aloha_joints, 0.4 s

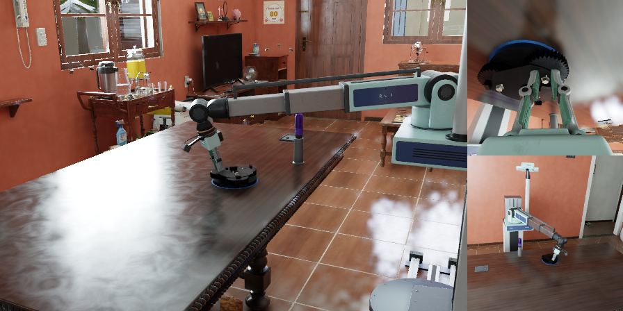R joints -24 86 178 179 -8 -101 152, 753 283 55, -18 -23 -96, 78 -62 0, 20. Torso joints 605. Base. Camera -27 1755 578, 42 -86 -28, -90 -43 -2
[-0.420, 1.494, 0.178, 0.179, -0.132, -1.762, 2.654, 0.20, 0.605, 0.000, 0.000, 0.000]

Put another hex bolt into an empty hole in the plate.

[-0.395, 1.529, 0.169, 0.170, -0.123, -1.759, 2.614, 0.25, 0.605, 0.000, 0.000, 0.000]
